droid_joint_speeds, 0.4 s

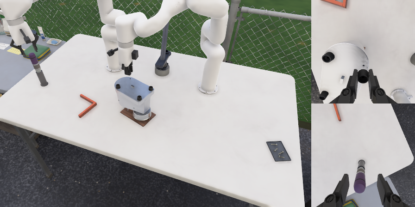R joints -2 2 -45 105 11 76 -110, 416 -646 286, 8 14 -99, 87 -50 0, 58. L joints 54 4 0 108 0 68 -36, 353 -71 253, 0 0 -100, -100 -1 0, 22. Camera 1255 409 1010, -66 -24 -71, -34 94 0

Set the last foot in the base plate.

[-0.13, 0.06, -0.08, 0.01, 0.05, -0.01, -0.24, 0.35, 0.00, 0.00, 0.00, 0.01, 0.00, -0.01, -0.01, 1.00]
